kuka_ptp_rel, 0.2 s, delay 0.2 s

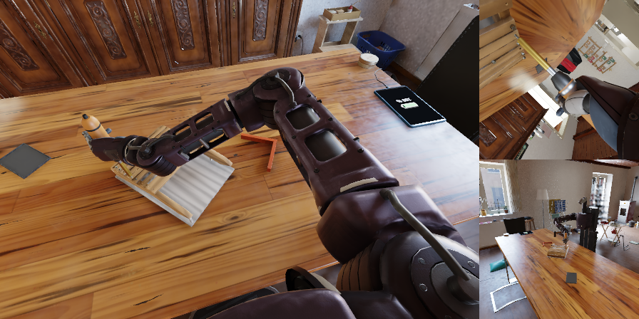R joints 86 17 -111 101 -14 -45 14, 583 116 197, 99 6 -10, -8 98 -19, 0, tips 15 59 94, 16 62 105, 3 36 102, -10 50 101, -23 75 92. Torso joints 625. Base. Head -24 53. Camera 118 -32 578, 55 -24 -80, -41 -91 0

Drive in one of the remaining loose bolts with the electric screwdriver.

; hold
